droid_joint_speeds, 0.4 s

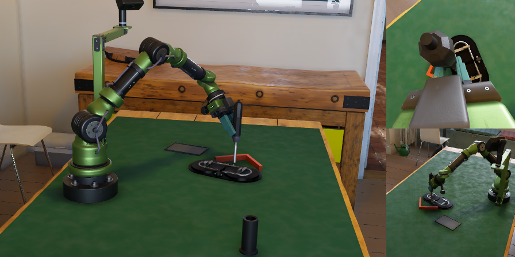R joints -40 42 19 80 -81 86 85, 428 313 895, 52 -38 -76, -53 -84 6, 28. Camera 495 -1532 1449, -11 95 -29, 99 12 3

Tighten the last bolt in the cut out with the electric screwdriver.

[-0.14, 0.19, -0.10, -0.28, -0.06, 0.27, -0.28, 1.00]
